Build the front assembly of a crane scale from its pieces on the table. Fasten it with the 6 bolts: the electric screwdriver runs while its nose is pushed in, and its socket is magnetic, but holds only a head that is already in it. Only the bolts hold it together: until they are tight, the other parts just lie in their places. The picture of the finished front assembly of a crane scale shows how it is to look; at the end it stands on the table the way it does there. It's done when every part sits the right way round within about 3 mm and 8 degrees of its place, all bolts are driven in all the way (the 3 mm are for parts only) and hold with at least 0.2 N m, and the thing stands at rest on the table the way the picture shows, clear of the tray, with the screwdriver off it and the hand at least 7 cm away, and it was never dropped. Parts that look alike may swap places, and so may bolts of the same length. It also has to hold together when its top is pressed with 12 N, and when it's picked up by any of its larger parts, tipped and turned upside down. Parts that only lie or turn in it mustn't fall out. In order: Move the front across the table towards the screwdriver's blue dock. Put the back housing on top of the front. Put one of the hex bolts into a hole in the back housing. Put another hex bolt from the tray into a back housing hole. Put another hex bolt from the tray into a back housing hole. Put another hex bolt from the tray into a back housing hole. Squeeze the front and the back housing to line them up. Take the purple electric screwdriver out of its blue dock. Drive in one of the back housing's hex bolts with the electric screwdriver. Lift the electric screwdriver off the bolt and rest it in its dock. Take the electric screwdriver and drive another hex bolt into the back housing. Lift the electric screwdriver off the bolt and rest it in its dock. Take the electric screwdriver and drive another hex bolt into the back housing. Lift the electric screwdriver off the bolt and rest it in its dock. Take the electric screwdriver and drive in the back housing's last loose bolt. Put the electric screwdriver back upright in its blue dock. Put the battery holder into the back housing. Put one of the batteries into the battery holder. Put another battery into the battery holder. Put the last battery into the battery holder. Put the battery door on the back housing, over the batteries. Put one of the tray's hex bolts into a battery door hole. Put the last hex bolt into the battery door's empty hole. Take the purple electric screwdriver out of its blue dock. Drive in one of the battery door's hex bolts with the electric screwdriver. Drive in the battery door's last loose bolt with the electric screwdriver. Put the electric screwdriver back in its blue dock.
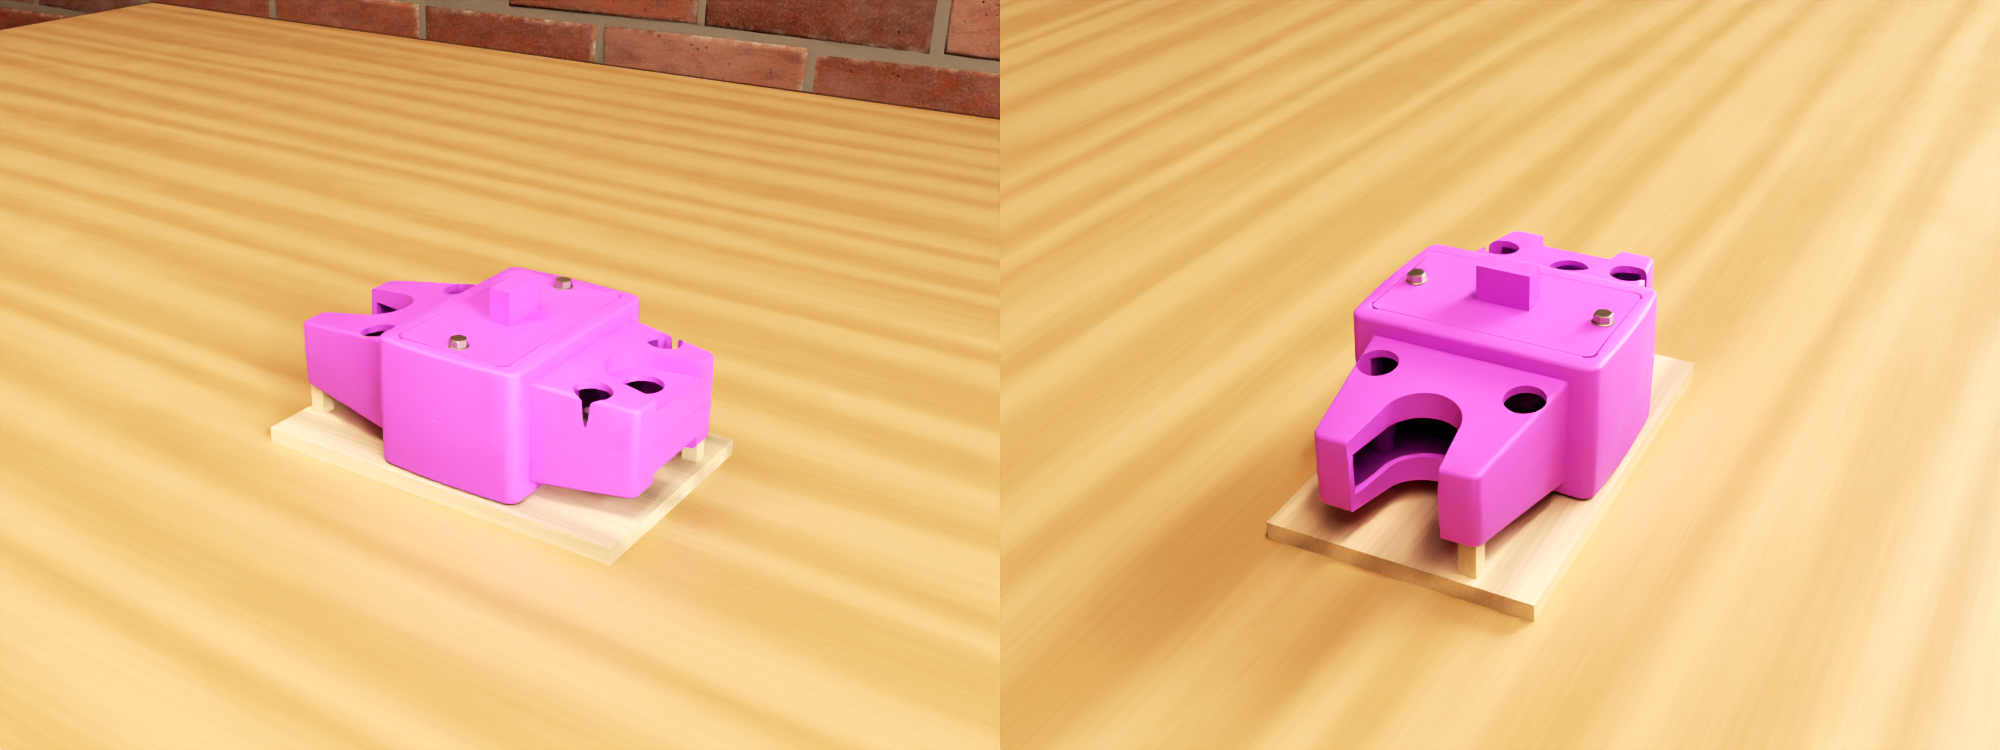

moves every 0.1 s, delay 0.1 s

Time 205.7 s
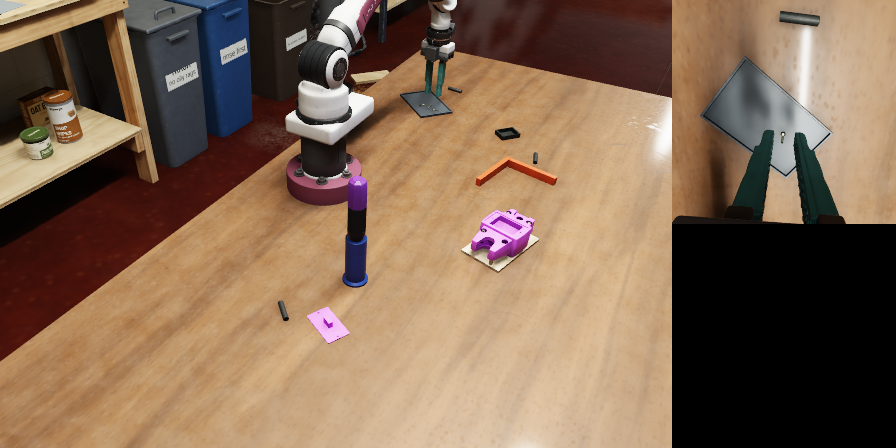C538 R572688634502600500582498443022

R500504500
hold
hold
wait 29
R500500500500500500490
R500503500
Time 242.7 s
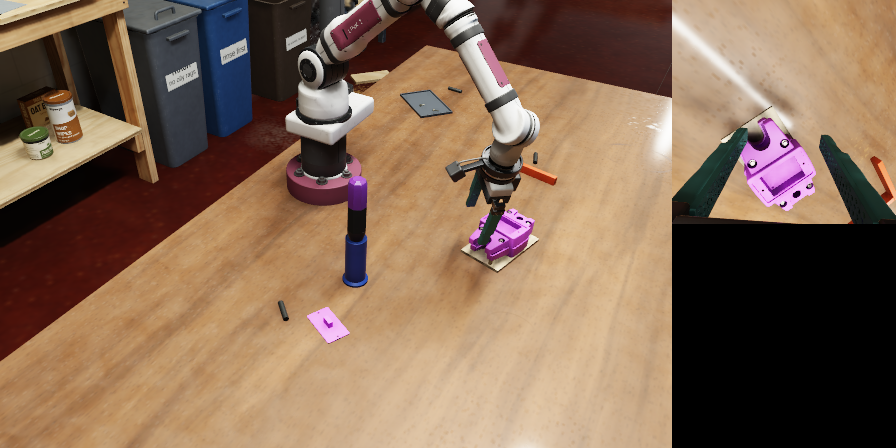C538 R571679481493596526482473595080

R505501495493484496500
R505501495493483496500
R506501496493483496500
R507501496493484496500
R507501496493484497500
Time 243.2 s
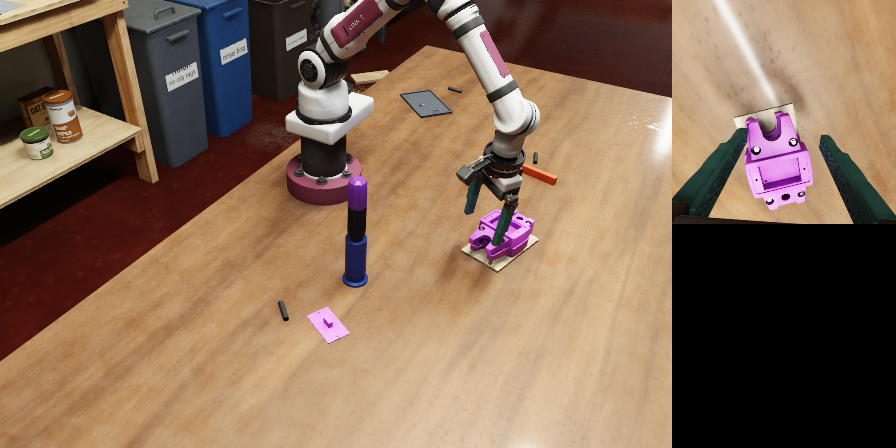C538 R573680479495599510449488585080

R506501497494485497500
R506501498495487497500
R504501499496491498500
R503500499497494499500
hold
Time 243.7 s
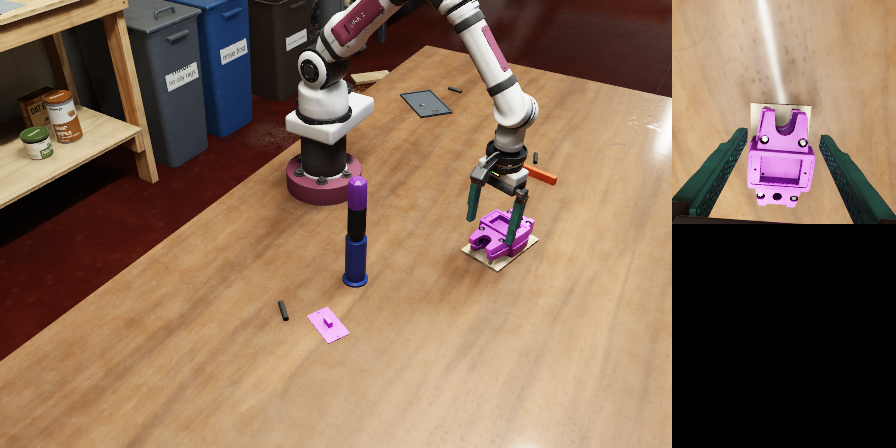C538 R575681478498600501431498573080

R500500500500499500500
hold
hold
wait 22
R500502500
R501507499
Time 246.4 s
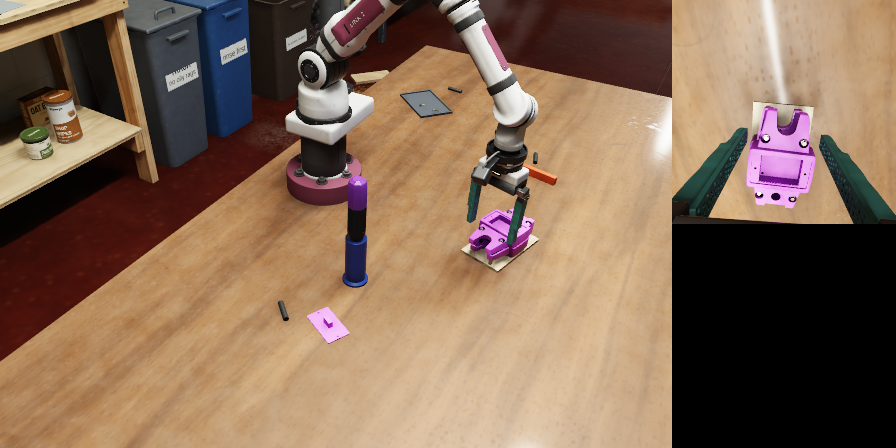C538 R575681478498600500429499571080

R501513499
R501518499
R501519500
R501516500
R501510500
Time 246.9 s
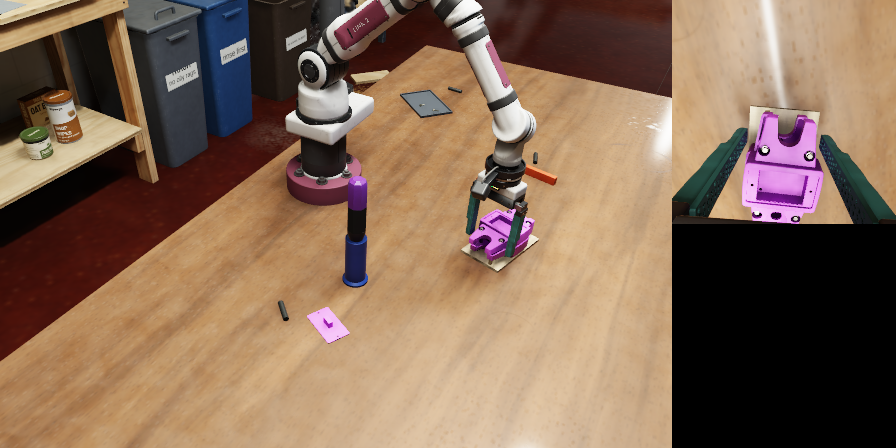C538 R576689477498600500429499571080

hold
R500501500
R500500500500500500497
hold
hold
R500500500500500500497
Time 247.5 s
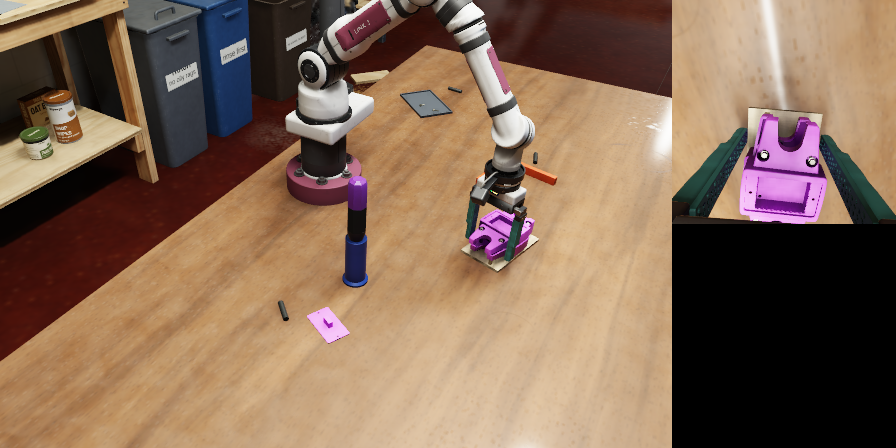C538 R576691477498600500429499571077

hold
R500500500500500500497
hold
R500500500500500500497
hold
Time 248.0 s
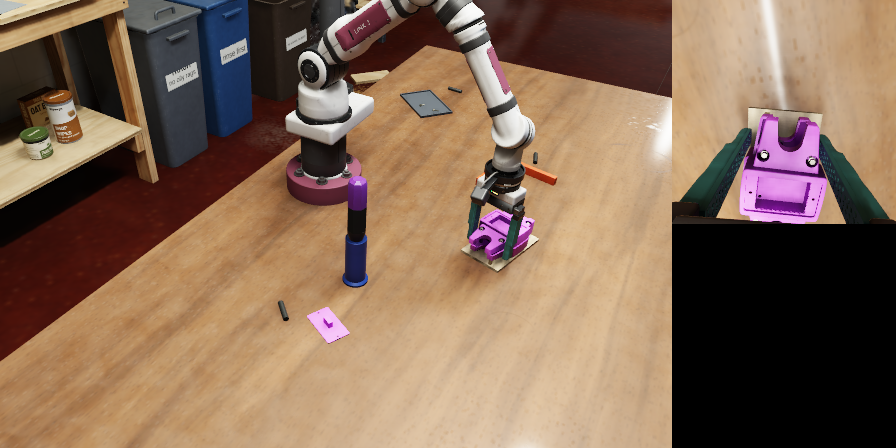C538 R576691477498600500429499571068

R500500500500500500497
hold
R500500500500500500497
hold
R500500500500500500497
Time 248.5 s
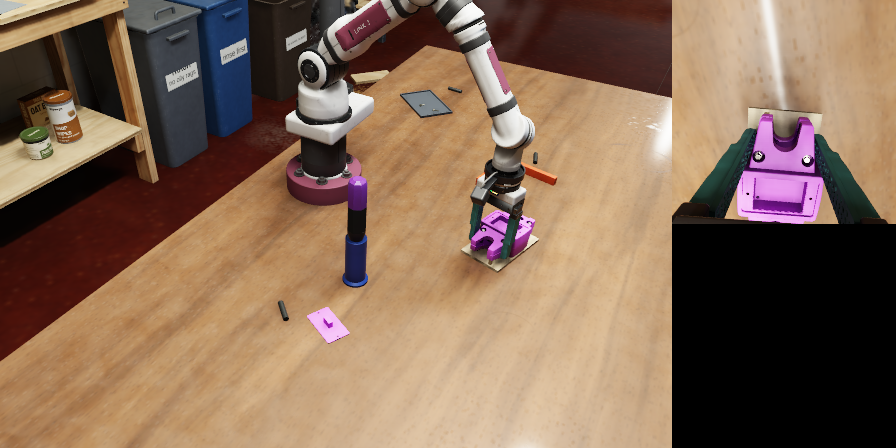C538 R576691477498600500429499571062

hold
R500500500500500500497
hold
hold
hold
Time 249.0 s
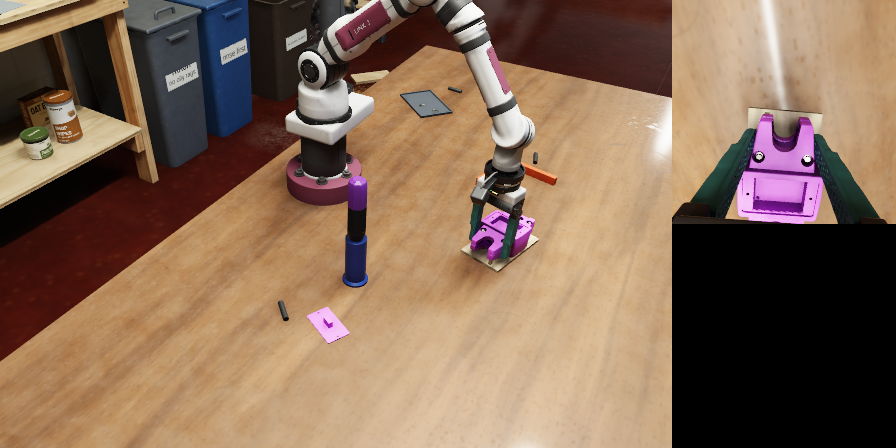C538 R576691477498600500429499571061

hold
hold
hold
hold
hold
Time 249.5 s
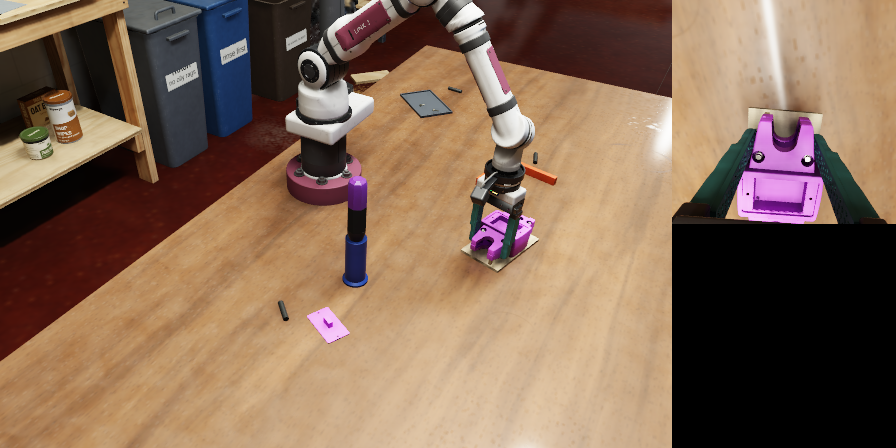C538 R576691477498600500429499571061

hold
hold
hold
hold
hold
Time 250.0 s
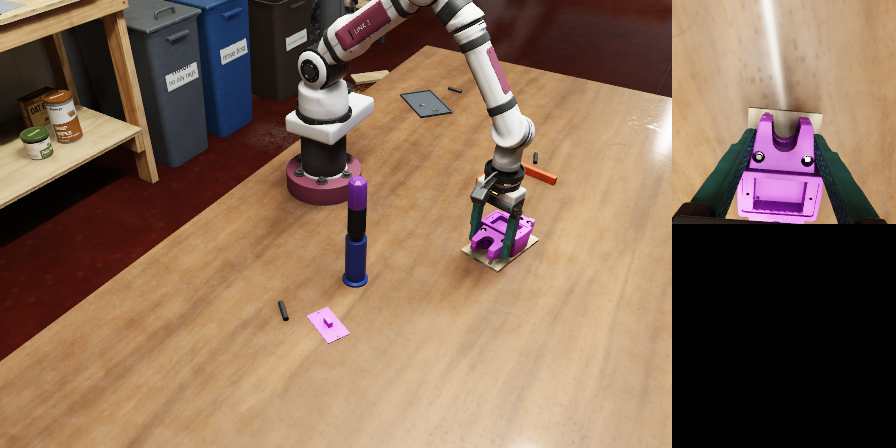C538 R576691477498600500429499571061

hold
hold
hold
hold
hold
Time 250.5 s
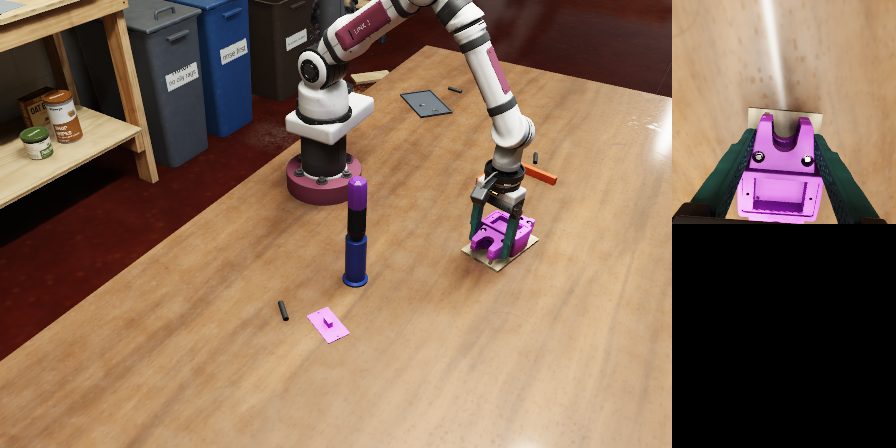C538 R576691477498600500429499571061

hold
hold
hold
hold
hold
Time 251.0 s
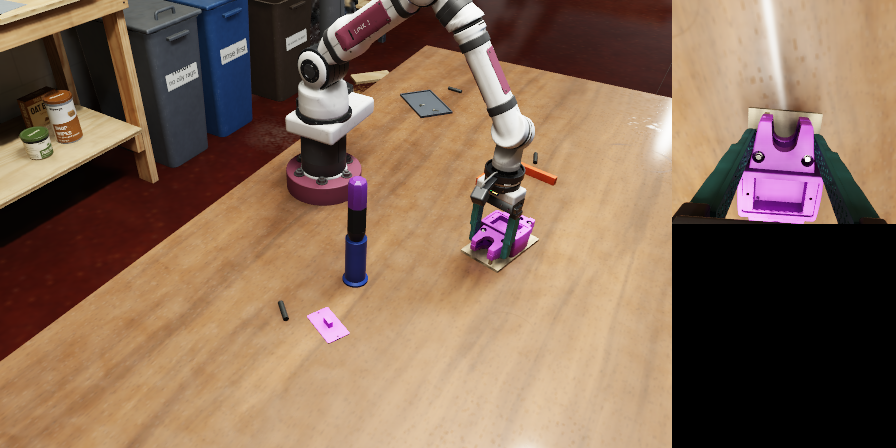C538 R576691477498600500429499571061

hold
hold
hold
hold
hold
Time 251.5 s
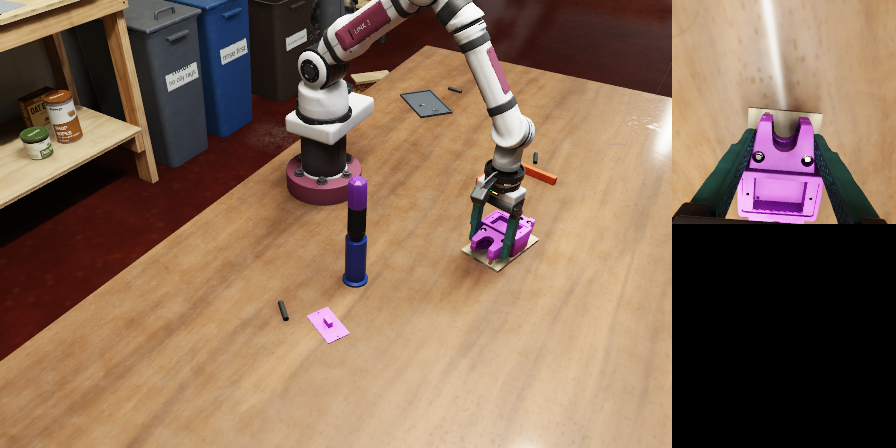C538 R576691477498600500429499571061

hold
hold
hold
hold
hold
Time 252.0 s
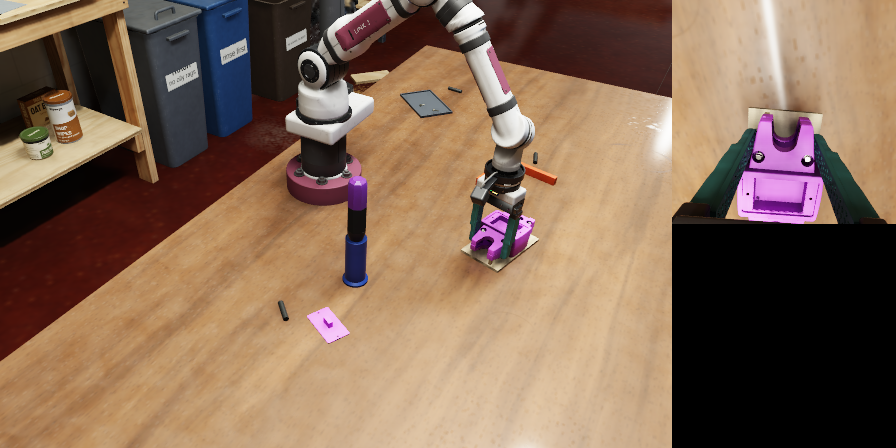C538 R576691477498600500429499571061

hold
hold
hold
hold
hold
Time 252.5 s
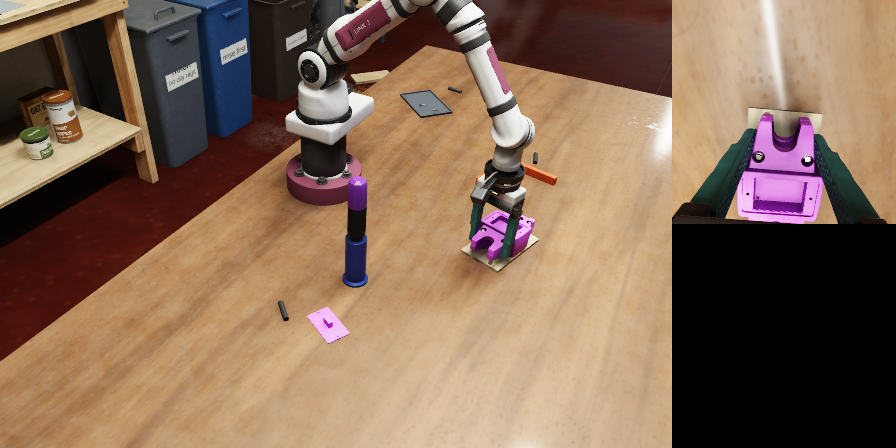C538 R576691477498600500429499571061

hold
hold
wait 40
R500500500500500500513
hold
hold
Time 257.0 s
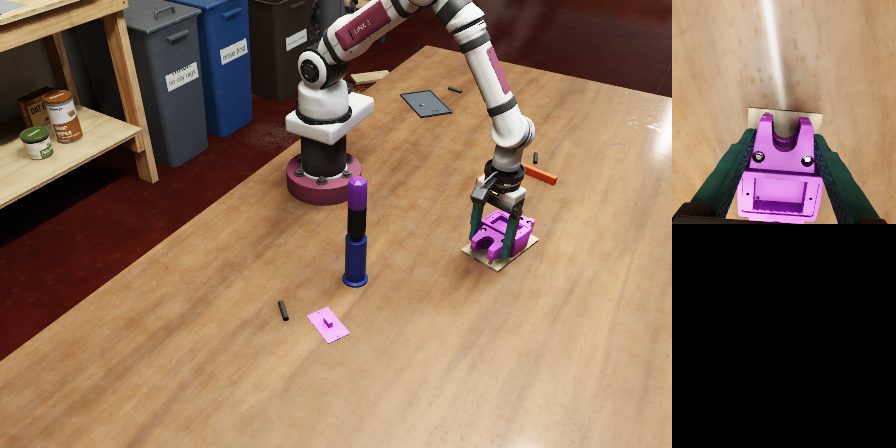C538 R576691477498600500429499571066

hold
R500499500
R500495499
R500489499
R500483500
R500480500
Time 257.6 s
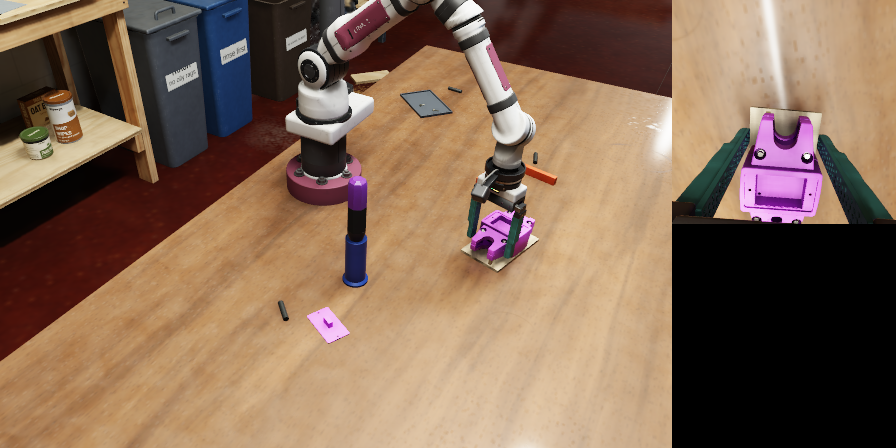C538 R576689477498600500429499571074

R500482500
R500487500
R500494500
hold
hold
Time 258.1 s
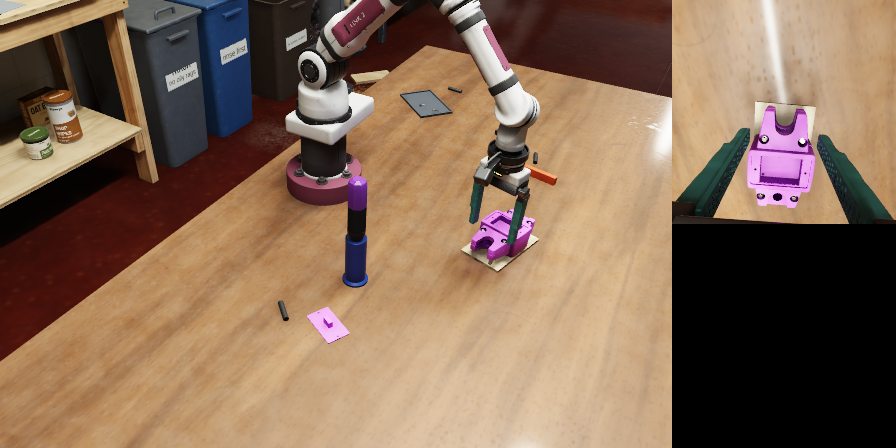C538 R576681477498600499429499571074

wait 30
R500500500500500500492
R503500503
R508500507500500500475
R515500514
R522499521500500500474
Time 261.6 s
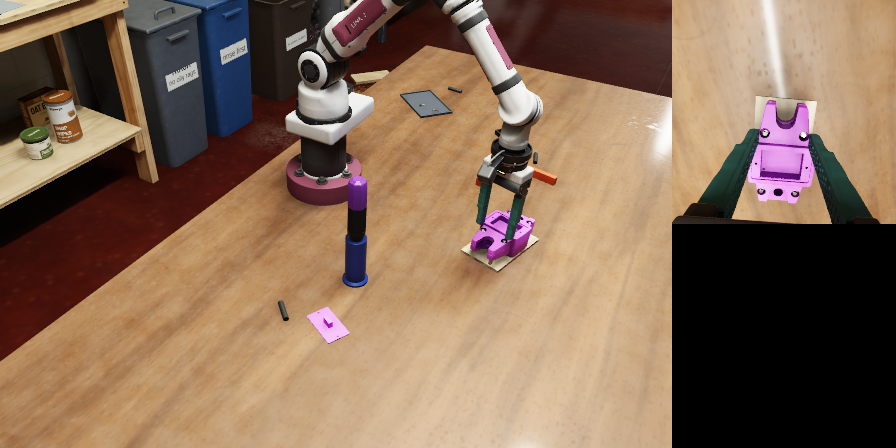C538 R578681479498600499429499571050

R528500527
R533500531
R535502533
R534505532
R525514524
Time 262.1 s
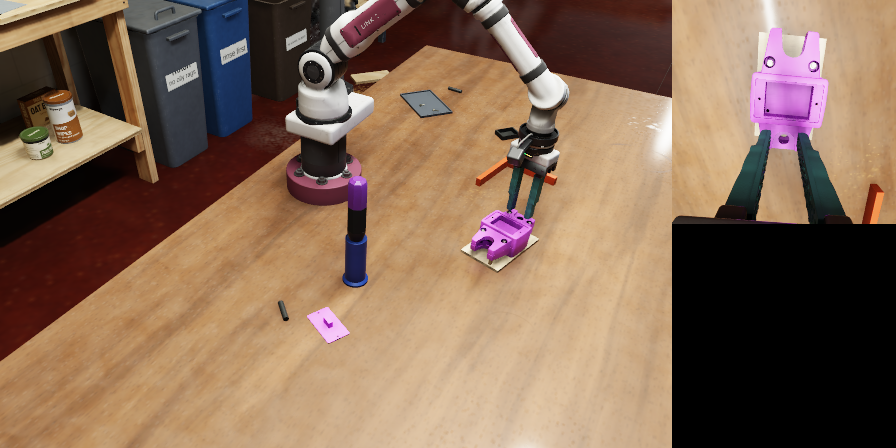C538 R595681494497600499429499571028

R513524513
R504524503
R498516498
R496508496
R496503496
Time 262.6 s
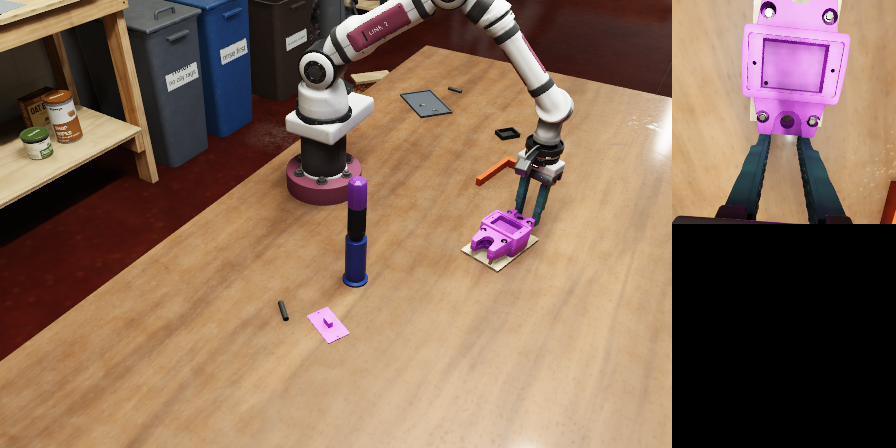C538 R599691498498600499429499571028

hold
R499500499
R500500500
R501500502500500500540
R502500502500500500540
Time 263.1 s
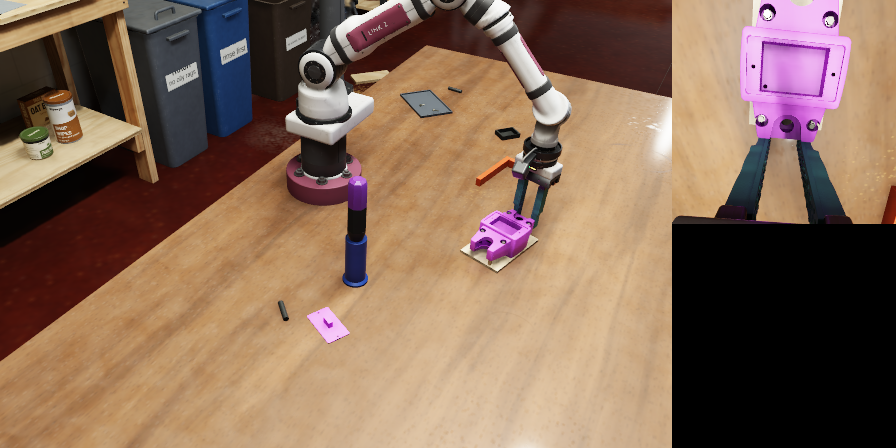C538 R598691498498600499429499571028

R502500501500500500540
R501500500500500500534
hold
hold
hold
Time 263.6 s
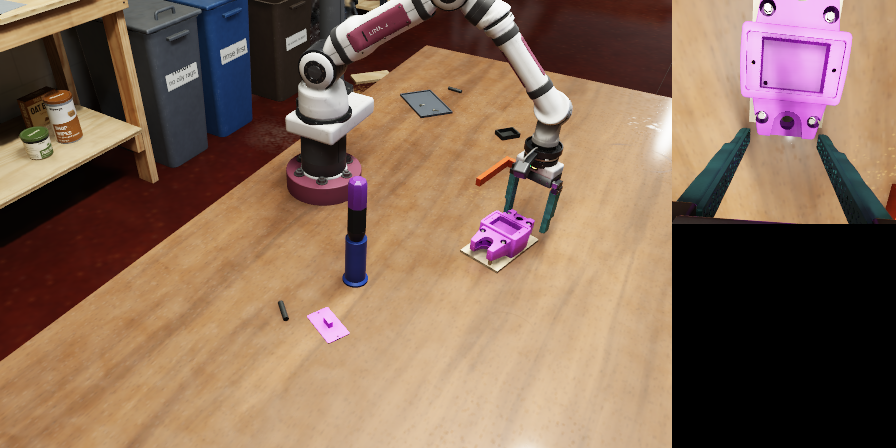C538 R599691498498600499429499571074

R500496500
R500490500
R498482499
R495475495
R486478486
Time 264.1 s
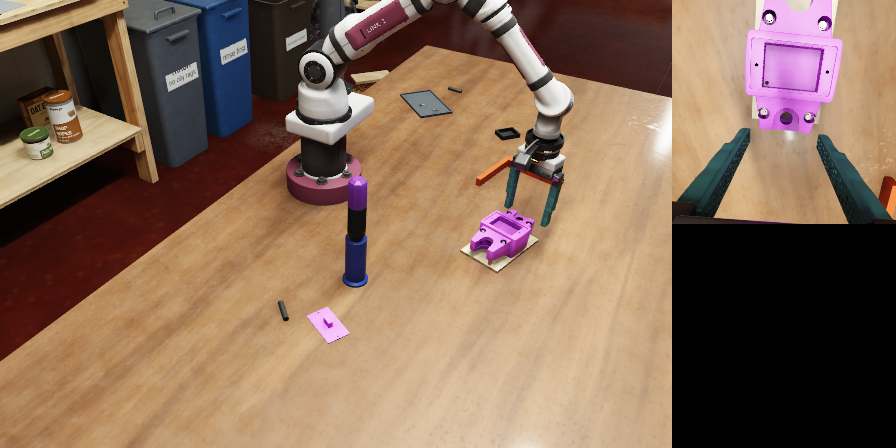C538 R598685498498600499429499571074

R474489476
R466498469
R464500467
R466502468
R469505470
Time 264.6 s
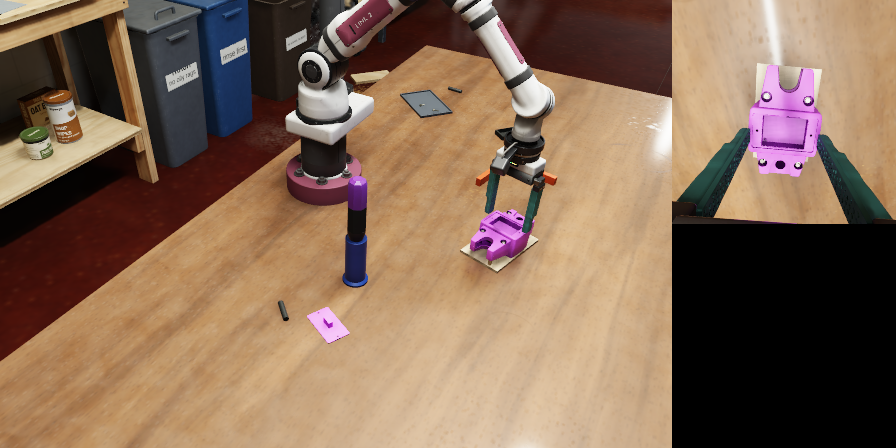C538 R583681484499600500429499571074

R477513478
R488522489
R497523497
R499517499
R500509500
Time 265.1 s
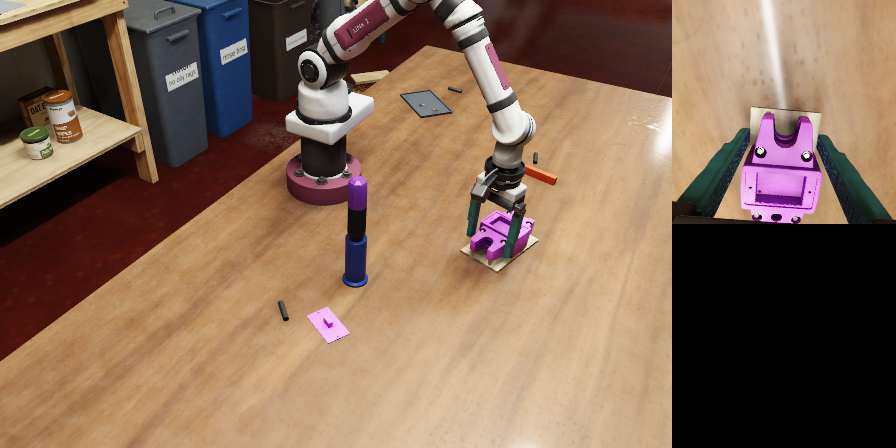C538 R575690477498600500429498571074

hold
hold
R500500500500500500480
hold
hold
